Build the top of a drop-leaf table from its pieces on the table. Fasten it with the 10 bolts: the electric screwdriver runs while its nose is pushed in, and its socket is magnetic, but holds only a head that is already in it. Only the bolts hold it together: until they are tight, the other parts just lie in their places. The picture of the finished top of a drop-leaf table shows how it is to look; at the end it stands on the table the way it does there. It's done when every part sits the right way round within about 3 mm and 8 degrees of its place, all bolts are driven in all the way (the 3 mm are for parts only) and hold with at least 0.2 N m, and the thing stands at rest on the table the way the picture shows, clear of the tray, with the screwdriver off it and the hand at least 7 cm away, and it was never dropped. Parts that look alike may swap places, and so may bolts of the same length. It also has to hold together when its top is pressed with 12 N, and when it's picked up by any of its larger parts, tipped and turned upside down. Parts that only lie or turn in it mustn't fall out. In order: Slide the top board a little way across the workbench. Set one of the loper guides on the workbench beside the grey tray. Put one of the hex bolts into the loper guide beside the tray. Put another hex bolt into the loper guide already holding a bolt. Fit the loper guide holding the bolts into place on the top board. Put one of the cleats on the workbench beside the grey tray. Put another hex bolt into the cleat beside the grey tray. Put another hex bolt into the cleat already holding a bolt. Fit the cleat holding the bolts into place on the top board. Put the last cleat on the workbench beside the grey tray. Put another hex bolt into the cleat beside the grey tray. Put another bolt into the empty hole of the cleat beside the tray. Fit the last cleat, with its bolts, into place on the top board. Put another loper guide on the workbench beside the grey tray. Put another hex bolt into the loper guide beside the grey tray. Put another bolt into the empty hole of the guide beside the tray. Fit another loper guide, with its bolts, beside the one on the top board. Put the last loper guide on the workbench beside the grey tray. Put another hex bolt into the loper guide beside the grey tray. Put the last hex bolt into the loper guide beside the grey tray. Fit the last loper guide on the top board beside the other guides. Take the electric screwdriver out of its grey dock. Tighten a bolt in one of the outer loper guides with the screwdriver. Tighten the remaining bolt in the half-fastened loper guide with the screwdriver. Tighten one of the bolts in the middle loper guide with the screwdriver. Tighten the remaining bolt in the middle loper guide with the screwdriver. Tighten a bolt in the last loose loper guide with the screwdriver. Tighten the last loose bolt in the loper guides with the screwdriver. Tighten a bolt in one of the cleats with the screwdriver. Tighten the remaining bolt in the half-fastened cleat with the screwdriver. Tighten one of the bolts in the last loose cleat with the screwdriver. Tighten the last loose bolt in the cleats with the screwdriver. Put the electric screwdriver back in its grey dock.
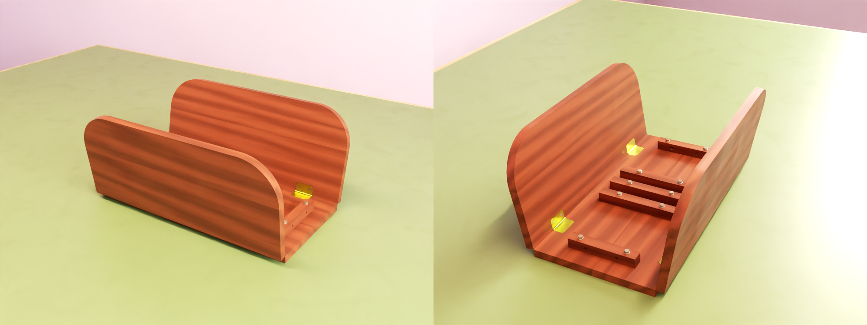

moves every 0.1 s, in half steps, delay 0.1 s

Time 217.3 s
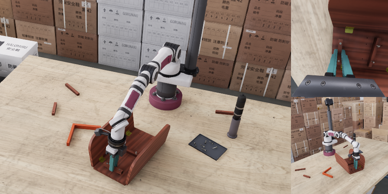C536 R487792523493600506552498586012

R499506498
R499506498
R499506498
R501504497
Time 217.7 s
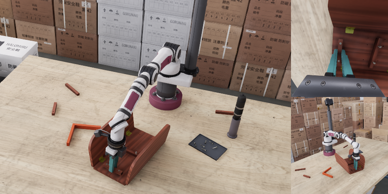C536 R487794523494600506552498586012

R502502499
R503500501
R501500502
R499500503
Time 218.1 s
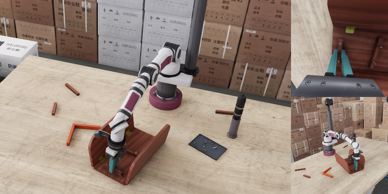C536 R487794523493600506552498586012

hold
R498500501
hold
R497500499
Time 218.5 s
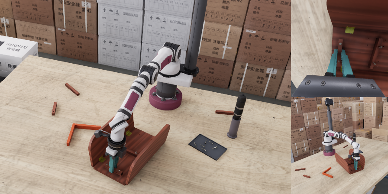C536 R487794523494600506552498586012

hold
R499502498
hold
R502500499
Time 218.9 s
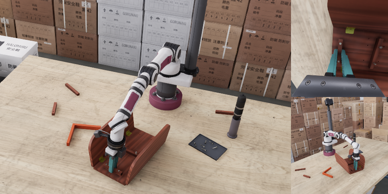C536 R486794523494600506552498586012

hold
hold
R501500502
hold
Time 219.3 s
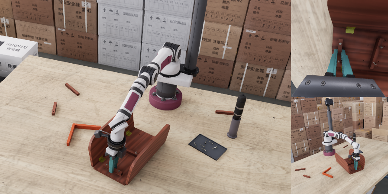C536 R487794523493600506552498586012

R500502500
R500504500
R500504500
R500504500
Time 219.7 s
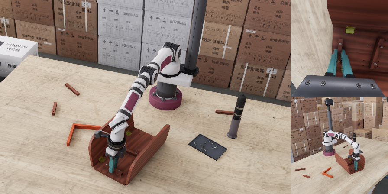C536 R487795523493600506552498586012

R500504500
hold
hold
hold
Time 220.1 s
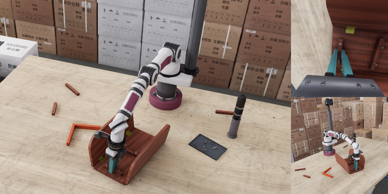C536 R487795523493600506552498586012

hold
hold
hold
hold
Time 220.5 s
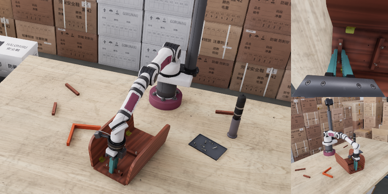C536 R487795523493600506552498586012

R500502500
R498504501
R498508501
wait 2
R500508500500500500500
hold
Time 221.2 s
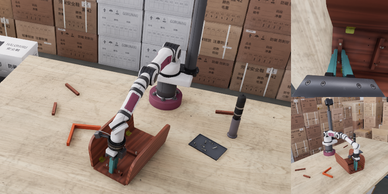C536 R487795523493600506552499585012

hold
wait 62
R498508501500500500514
R498508501500500500507
hold
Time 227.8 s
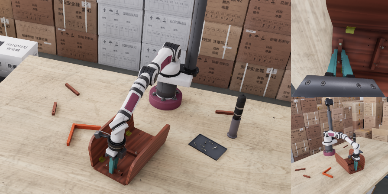C536 R487795523493600506552499585012

hold
hold
hold
R501500502
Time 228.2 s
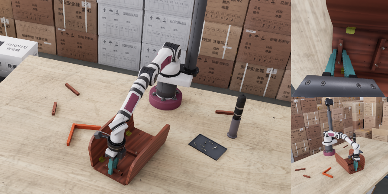C536 R486796523493600506552499585019

R501496502
R500488500
R502476499
R500462500
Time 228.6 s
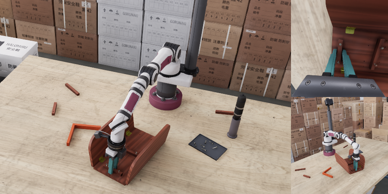C536 R486795523493600506552499585019

R499444503
R494424506
R491406514501504502500
R487398527499508503500
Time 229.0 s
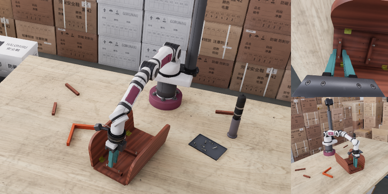C536 R486784523493600505552499585019

R481400544499512503500
R473410560498514501507
R465426575499518503500
R457444589497522504500
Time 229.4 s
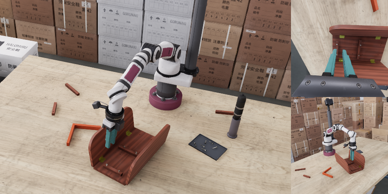C536 R482764531491600504558502581019

R452466596497526504500
R449484600497526504500
R447500601497528504500
R446512602496528505500
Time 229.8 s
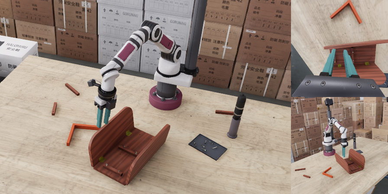C536 R472756550490599502571506570026

R447522604496528505500
R448528603497526504500
R450532602497526504500
R449536600496526505500
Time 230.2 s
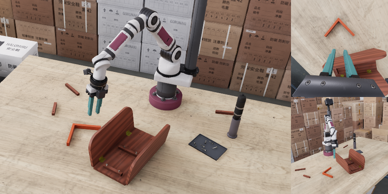C536 R461759570487599500583511555026

R450540597496526505500
R450546597496526505500
R451548594496526505500
R453550594496524505500
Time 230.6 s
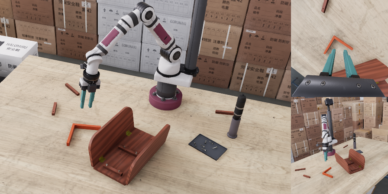C536 R451767590485599498591515539026

R453554594495524503500
R454554593495524503500
R455556590496524505500
R458552582496522505500
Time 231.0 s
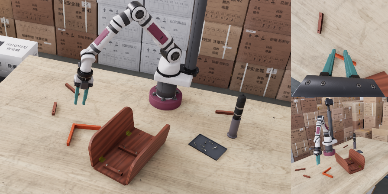C536 R442777606483599497596517524026

R464546569497518504500
R472536554497514504500
R482524535499510503500
R491514521
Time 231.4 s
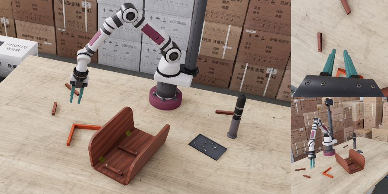C536 R433787622481598495598520509026

R496506509500502500500
R497502504
hold
hold
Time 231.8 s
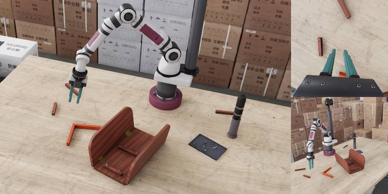C536 R432789625480598495598520506026

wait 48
R497500499
R486500499501500497500
R470502495502502492500
R448504492504502486500
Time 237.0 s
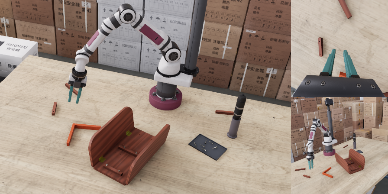C536 R431789625481598496598519506026

R431504489503502485500
R425504491502500483500
R432504491503500485500
R446504493502502487500
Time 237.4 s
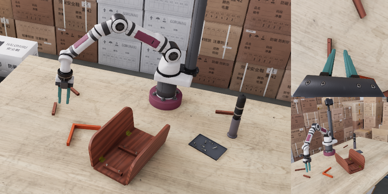C536 R418790623493600498600507506026

R461504496502502492500
R476504497
R487502498500500500500
R495500498
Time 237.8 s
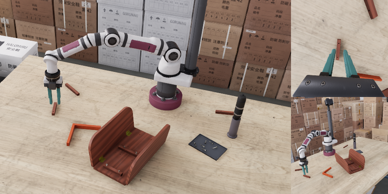C536 R410790622500600500600500505026

hold
hold
hold
hold
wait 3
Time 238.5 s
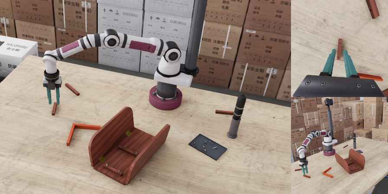C536 R409790622500600500600500505026

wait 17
R499506498
R499518494
R498526492
R499530494
R500528496
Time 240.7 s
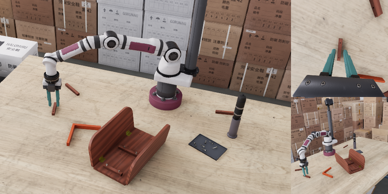C536 R409794621500600500600500505026

R501522497
R500512500
hold
R500502500
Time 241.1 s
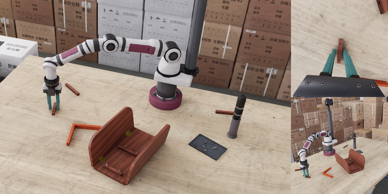C536 R409798620500600500600500505026

hold
R500500500499500498474
hold
R500500500500500500500
hold
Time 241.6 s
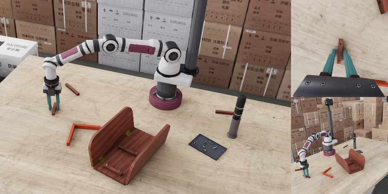C536 R409798620501600500600499505020

hold
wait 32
R500498500
R500494500
R500486500
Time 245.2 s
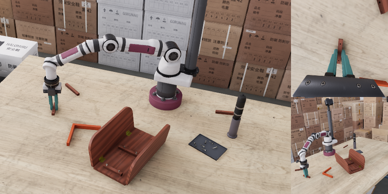C536 R409798620500600500600500505012

R500472500
R504456498
R515436494
R528422489502498499500
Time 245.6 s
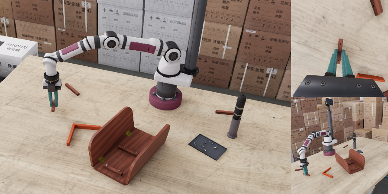C536 R409793620500600500600500505012

R548416483501496497500
R566418478501494497500
R579428474501492497500
R586436470501492497500
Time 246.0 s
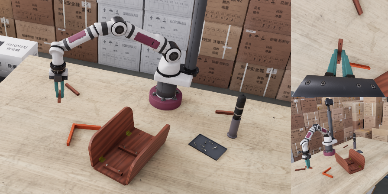C536 R420774616499600500600501508012

R592446469500492496500
R594452468500492496500
R597458469501492497500
R600462467501492497500
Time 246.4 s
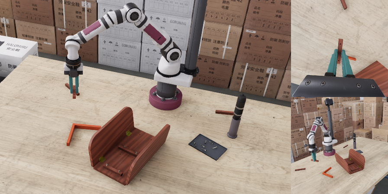C536 R439763610499600500599501514012

R604466465500492496500
R605470464500492496500
R605474464500492496500
R605478464501492497500
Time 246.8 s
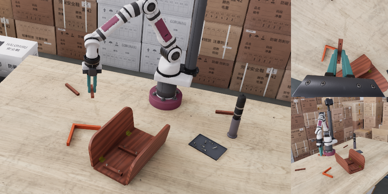C536 R460756603499600500598501519012

R604480462501492497500
R604482462498490496500
R607484463498490496500
R607486463500492496500
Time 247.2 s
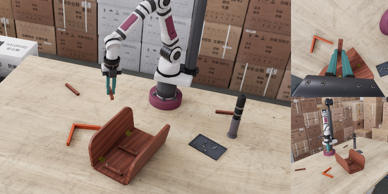C536 R481752596499600500597501525012

R607490463500492496500
R607492463498492496500
R607496463499490498500
R607498463501490497500
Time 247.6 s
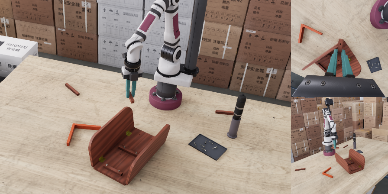C536 R500750590499600500595501530012

R608498465500492496500
R606500466498492496500
R607502463498492496500
R606504461500490496500
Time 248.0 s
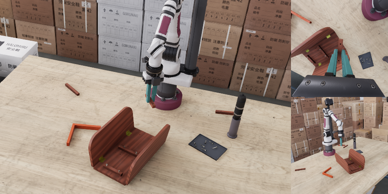C536 R525750582498600501593502536012

R609506462500490496500
R609508462498492496500
R609512462498492496500
R608514460500492496500
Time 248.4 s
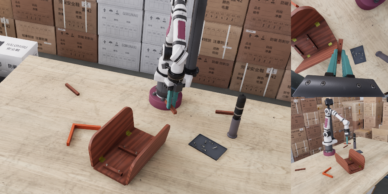C536 R544751575498600501591501541012

R607516463500490496500
R605518464498490496500
R605520464498492496500
R607524463498492496500
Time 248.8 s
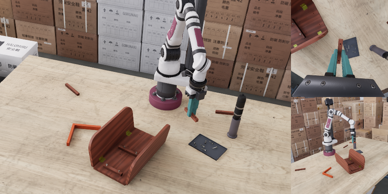C536 R569755567498600501588501548012

R605528464498492496500
R604532465498492496500
R601536464498492496500
R601540464498490496500
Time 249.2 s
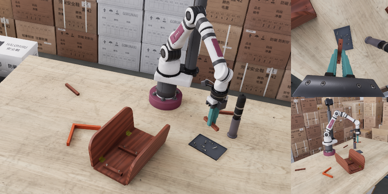C536 R590761560498600501585501552012

R599546465498492496500
R596554467498492496500
R589562468498492496500
R584570471498492496500
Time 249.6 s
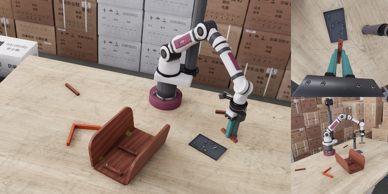C536 R609771554499600502582500557012

R573580475
R559588479498496496500
R540588485
R523578492
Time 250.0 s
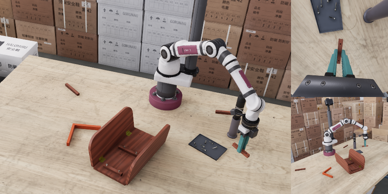C536 R622785549499600502580500560012

R510556497497498499500
R504534498
R502518499
R500510500
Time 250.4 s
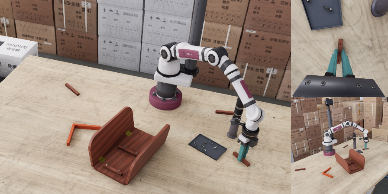C536 R625797548499600501579500561012

R500508500
hold
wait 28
R500504500500500500514
hold
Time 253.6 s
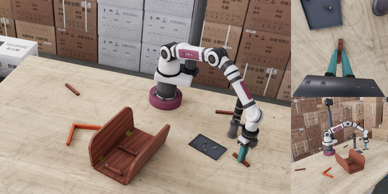C536 R625798548500600500579500561012

hold
hold
hold
hold
hold
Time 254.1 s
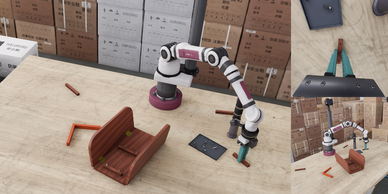C536 R625798548500600500579500561021

hold
R500498500
R500494500
R500488500
